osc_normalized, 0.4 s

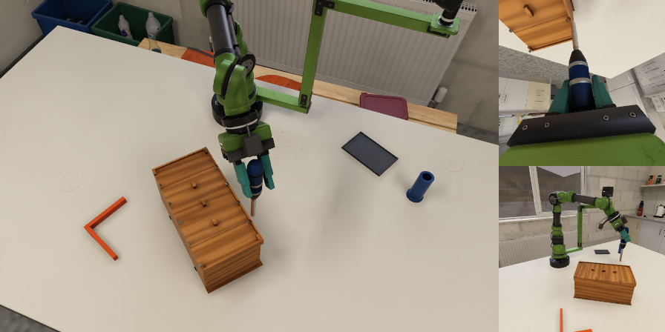R 453 233 322, 43 43 -79, -71 70 0, 38. Camera 871 370 1014, -54 -20 -82, -36 93 1

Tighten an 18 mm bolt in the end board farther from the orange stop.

[0.009, -0.003, -0.011, 0.000, 0.000, 0.000, 0.40]
